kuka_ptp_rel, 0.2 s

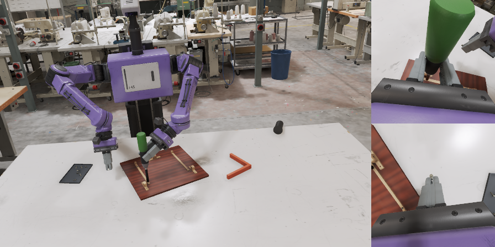R joints 112 34 49 87 79 59 41, 624 -207 832, 32 -1 -95, -10 -100 -2, 2. L joints 105 1 31 51 54 -44 91, 700 -53 902, 30 -82 -49, -94 -35 -1, 31. Torso joints 677. Base. Camera 1825 -63 1562, -89 15 -43, 20 98 -7

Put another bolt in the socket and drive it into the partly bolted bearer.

R: PTP_REL {A1 -1.08, A2 -5.12, A3 -0.25, A4 -0.44, A5 -9.20, A6 -4.07, A7 11.08}
R: GRIP(0.0)
L: PTP_REL {A1 -0.03, A2 0.10, A3 0.07, A4 0.25, A5 0.03, A6 0.18, A7 -0.30}
L: GRIP(0.0)
